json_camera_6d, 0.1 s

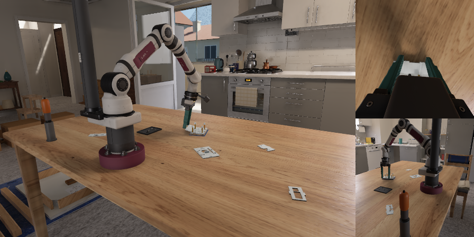R 44 31 1223, -15 94 30, 30 -25 92, 50. Camera 372, -3 -97 -25
{"arm": {"position": [0.044, 0.031, 1.223], "rotation": [-0.944, -0.224, 0.242, 0.296, -0.248, 0.922], "gripper": 0.050}}

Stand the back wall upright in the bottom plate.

{"arm": {"position": [0.049, 0.025, 1.220], "rotation": [-0.953, -0.137, 0.268, 0.295, -0.246, 0.923], "gripper": 0.046}}
